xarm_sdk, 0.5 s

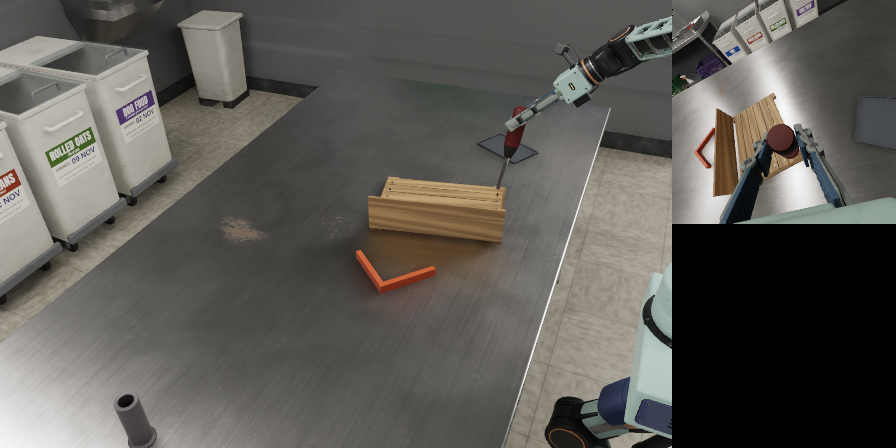R 434 -530 199, 72 16 -67, 2 -98 -20, 36. Base. Camera 194 787 859, 41 -69 -59, -88 -46 -6
arm.set_servo_cartesian([433.9, -529.9, 199.2, -163.4, -45.3, -10.6])
arm.set_gripper_position(222)
base.move(0.0, 0.0, 0.0)

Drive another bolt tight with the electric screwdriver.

arm.set_servo_cartesian([411.3, -564.0, 191.1, -145.3, -48.9, -24.3])
arm.set_gripper_position(0)
base.move(0.0, 0.1, 0.0)
